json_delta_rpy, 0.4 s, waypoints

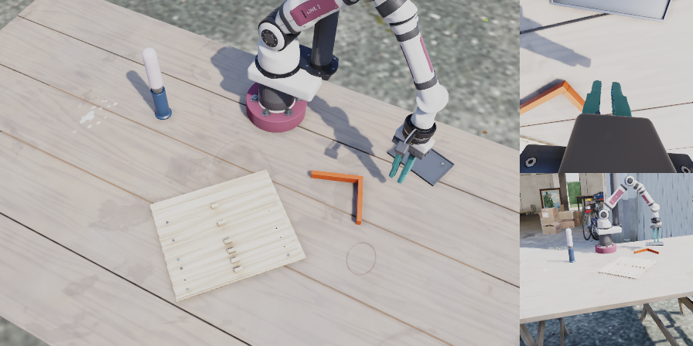R 104 381 64, 17 -2 -98, 28 96 3, 13. Camera 862 392 1091, -49 -25 -83, -46 89 0

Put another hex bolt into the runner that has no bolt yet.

{"arm": {"position": {"x": -101.8, "y": 12.6, "z": -19.3}, "rotation": {"roll": 3.3, "pitch": 16.3, "yaw": 4.5}}}
